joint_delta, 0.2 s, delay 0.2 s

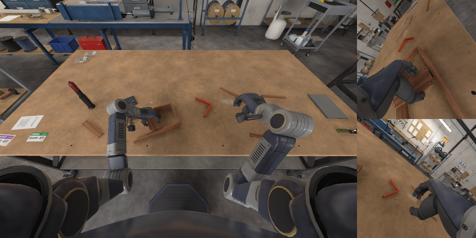R joints 17 16 5 132 17 -94 -12, 448 -269 254, 34 1 -94, 94 0 34, 30, tips 15 25 125, 24 69 126, 6 69 126, -10 40 66, -21 39 60. L joints 13 22 -5 87 38 -91 -71, 500 159 62, 11 0 -99, -39 92 -4, 54, tips 16 -15 124, 23 -83 125, 6 -83 125, -10 -43 56, -22 -42 51. Torso joints 578. Base. Head 0 55. Camera 105 0 668, 57 0 -82, 0 -100 0

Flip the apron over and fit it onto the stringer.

Rt500500500i500500500m500500500r500501500l500500500 L500493500494499511493485t501479497i499511499m500509499r500500500l500500500 B500500500
